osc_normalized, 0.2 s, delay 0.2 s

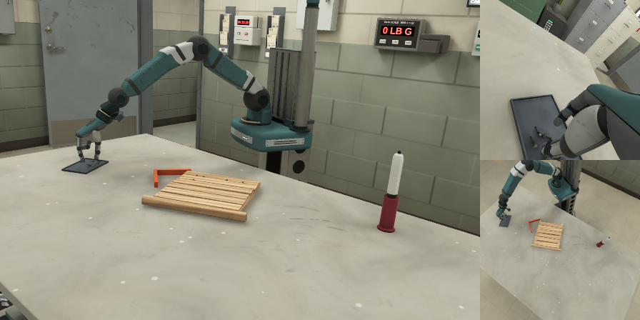R 757 60 39, 0 8 -100, 100 -5 -1, 19, tips 16 23 127, 17 69 128, 6 44 71. Base. Camera 905 1599 501, -42 -86 -29, -90 42 6

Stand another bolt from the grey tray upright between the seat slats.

[-0.001, -0.003, -0.004, 0.000, 0.000, 0.000, 1.00, 0.006, 0.061, -0.022, 0.013, -0.064, -0.028, 0.000, 0.000, -0.017, 0.000, 0.000, 0.000]
